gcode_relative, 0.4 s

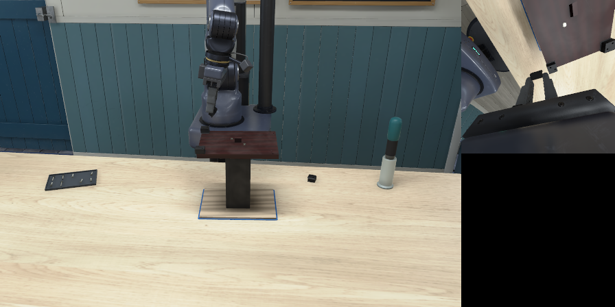R 384 17 253, 4 -16 -99, 100 -2 4, 22. Base. Camera 1507 202 649, -90 -10 -43, -11 99 -1

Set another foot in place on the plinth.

G91 G1 X5.8 Y54.4 Z-3.6 A-15.5 B0.5 C1.5 S0.4
